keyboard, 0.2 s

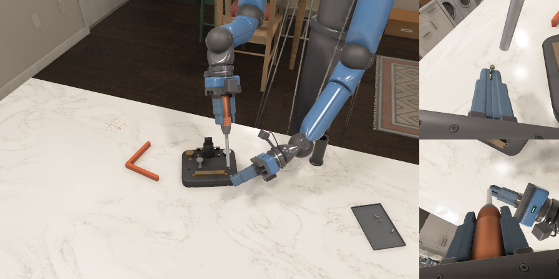R 43 670 817, 7 83 -56, 80 29 53, 32. L 75 815 711, -88 28 -38, -15 59 79, 2. Base. Camera 1674, 0 68 74, 100 0 0

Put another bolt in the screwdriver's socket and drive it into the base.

R> d6 f2 s7 k2 x32 L> d2 r1 s4 k1 q1 j1 x2
